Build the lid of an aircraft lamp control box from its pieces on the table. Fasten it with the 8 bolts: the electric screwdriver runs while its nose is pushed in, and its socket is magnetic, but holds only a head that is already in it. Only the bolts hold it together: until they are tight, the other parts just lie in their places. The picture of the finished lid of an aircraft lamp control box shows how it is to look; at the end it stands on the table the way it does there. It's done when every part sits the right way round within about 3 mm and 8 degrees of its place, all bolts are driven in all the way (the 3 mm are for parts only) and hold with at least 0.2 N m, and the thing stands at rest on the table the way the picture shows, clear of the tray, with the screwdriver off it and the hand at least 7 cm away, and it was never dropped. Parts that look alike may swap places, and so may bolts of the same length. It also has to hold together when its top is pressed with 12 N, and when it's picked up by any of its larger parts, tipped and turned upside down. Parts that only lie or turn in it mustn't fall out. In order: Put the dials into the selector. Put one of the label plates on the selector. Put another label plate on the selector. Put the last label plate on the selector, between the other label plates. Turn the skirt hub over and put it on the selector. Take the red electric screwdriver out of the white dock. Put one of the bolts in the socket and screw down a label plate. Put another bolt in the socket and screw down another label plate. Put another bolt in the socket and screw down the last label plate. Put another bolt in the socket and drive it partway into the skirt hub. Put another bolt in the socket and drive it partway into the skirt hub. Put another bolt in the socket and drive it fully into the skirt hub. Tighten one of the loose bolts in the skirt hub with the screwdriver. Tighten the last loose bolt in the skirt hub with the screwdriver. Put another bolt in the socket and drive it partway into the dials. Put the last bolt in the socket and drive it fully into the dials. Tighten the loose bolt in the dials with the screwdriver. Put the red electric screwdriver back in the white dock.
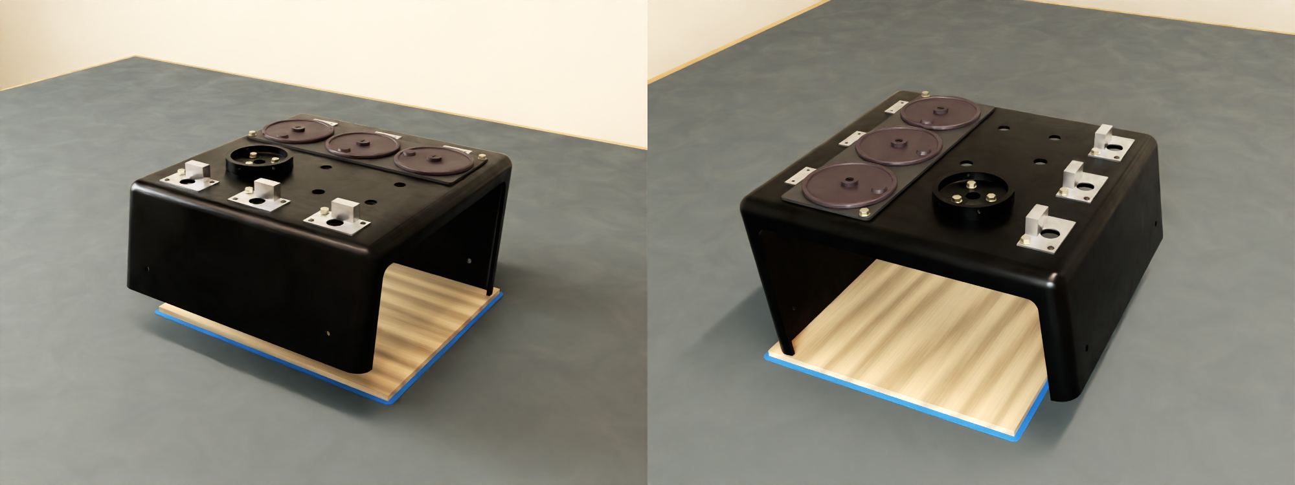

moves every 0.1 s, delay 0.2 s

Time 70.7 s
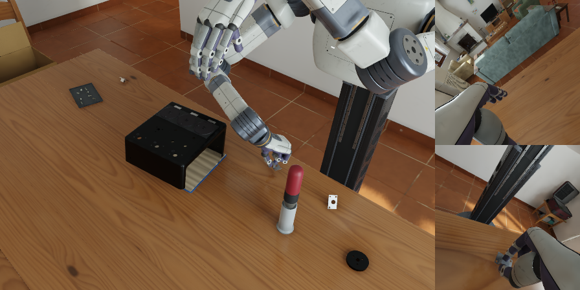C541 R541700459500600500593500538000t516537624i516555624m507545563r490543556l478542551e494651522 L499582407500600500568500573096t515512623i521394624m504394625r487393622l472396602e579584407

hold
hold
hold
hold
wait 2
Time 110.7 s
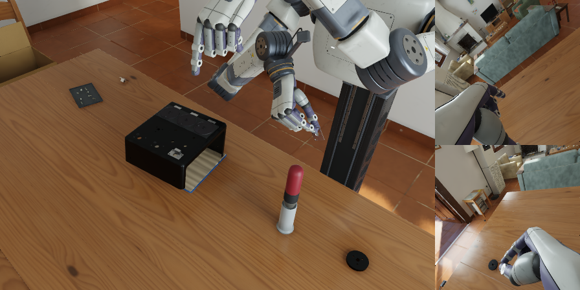C541 R554634421573559465443523421000t515539624i517550625m507545563r490543556l478542551e506660510 L499582407500600500568500573071t515512623i515395624m506457575r490460566l478461559e579584407

R471505493512520480500 L501501500t500494502i500512502
R470507493511519480500 L503505500501499501500t500488502i500517502
R470508493511519479500 L507512499502497503500t500489501i500516501e509511487
R470510493511519479500 L514522498504494506500t500489500i500511500e519517475
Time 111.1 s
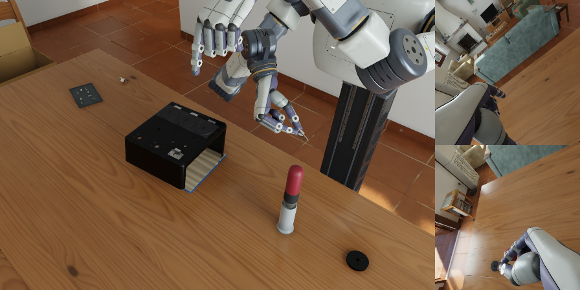C541 R542633417576544453435553445000t515539624i517550625m507545563r490543556l478542551e506660509 L499582407499600500568500573069t515511623i515397624m506457575r490460566l478461559e579584407

R471512493511519479500 L521532498505492509500t500491500i500511500e529523467
R471514493511519480500 L527540499506490511500t500490500i500511500e537526464
R471515493511518480500e505504496 L529545499507489512500t500489500i500512500e543525464
R473512494510516481500t501510497 L530546500508488512500t500491500i500512500e546522467
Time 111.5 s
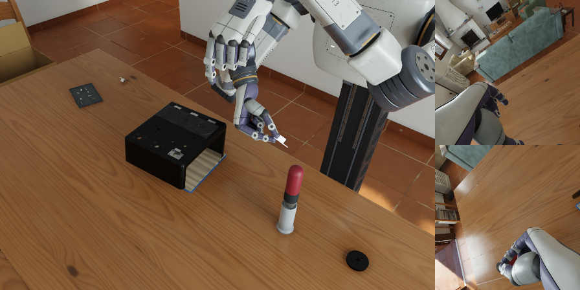C541 R529636414573530439444578472000t515539624i517550625m507545563r490543556l478542551e509662509 L503590407491600504562503578045t515497625i515416626m506457575r490460566l478461559e586591398

R478512495509514484500 L531548501509488512500t500491500i500512500
R485510497506510489500e500498500 L531549501509488512500t500491500i500506500
R490504497504506493500 L529547499508489512500t500490500i500504500
R495502499502503497500e496496504 L526543499507490511500t500489500
